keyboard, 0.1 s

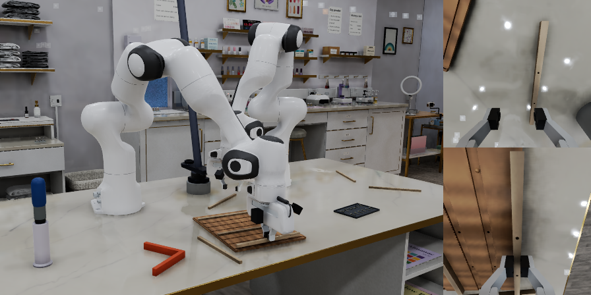R 143 473 1244, 1 100 -1, 44 -1 -90, 8. L 42 443 1663, 0 100 0, -87 0 49, 44. Camera 509, 0 17 98, 100 -1 0

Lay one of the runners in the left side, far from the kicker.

R> a1 f1 k2 l1 x8 L> a9 f7 w5 x19
